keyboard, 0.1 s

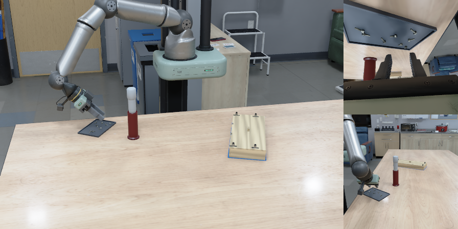R -292 721 1679, 70 71 8, -11 0 99, 36. Base. Camera 771, 0 39 92, 100 0 0

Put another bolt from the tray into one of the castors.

> d1 w1 e3 l2
